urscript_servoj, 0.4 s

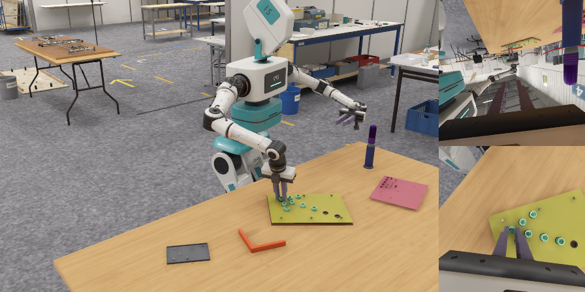R joints 64 70 -77 76 -77 79 -98, 443 -435 34, -6 31 -95, 98 18 0, 18. L joints 36 58 -52 86 -21 70 -103, 442 152 191, -1 -100 0, 100 -1 0, 26. Torso joints 333. Base. Camera 1216 -1841 925, -57 73 -38, 79 61 -2
servoj([1.1211, 1.2167, -1.3395, 1.3239, -1.3474, 1.3827, -1.7161]) # right
rq_move(218) # right
servoj([0.6282, 1.0142, -0.9009, 1.4943, -0.3583, 1.2200, -1.7923]) # left
rq_move(204) # left
set_torso([0.333])
set_base([0.000, 0.000, 0.0000])

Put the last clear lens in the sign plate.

servoj([1.1283, 1.2209, -1.3502, 1.3649, -1.4057, 1.3661, -1.6645]) # right
rq_move(255) # right
servoj([0.6292, 1.0133, -0.9013, 1.4933, -0.3590, 1.2201, -1.7910]) # left
set_base([0.000, 0.000, -0.0001])
